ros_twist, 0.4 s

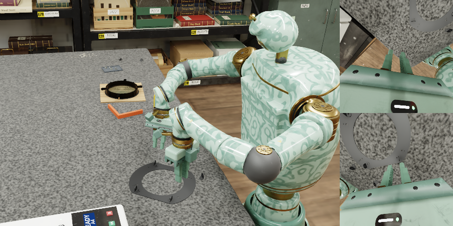R 450 -197 90, 13 20 -97, 81 -59 -2, 20. L 463 143 190, -2 1 -100, -84 -55 1, 20. Base. Camera 808 1136 975, -25 -84 -47, -96 27 4

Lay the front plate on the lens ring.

right_twist: {linear: {x: 0.013, y: 0.008, z: -0.089}, angular: {x: 0.01, y: -0.01, z: -0.04}}
right_gripper: {position: 0.020}
left_twist: {linear: {x: -0.003, y: -0.061, z: -0.064}, angular: {x: 0.03, y: -0.02, z: 1.18}}
left_gripper: {position: 0.020}
cmd_vel: {linear: {x: 0.000, y: 0.000}, angular: {z: 0.000}}
